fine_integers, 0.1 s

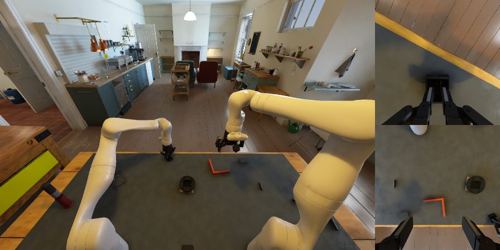R 426 -226 319, 0 0 -100, 0 100 0, 85. L 629 160 44, 0 0 -100, 47 -88 0, 17. Camera -72 0 843, 82 0 -58, 0 -100 0
42622,-22561,31910,21,-31393,-2,8532,62907,16017,4401,-30471,-7569,31,1673

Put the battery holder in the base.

42621,-22570,31910,19,-31392,3,8531,62897,15996,4041,-30481,-7567,38,1615
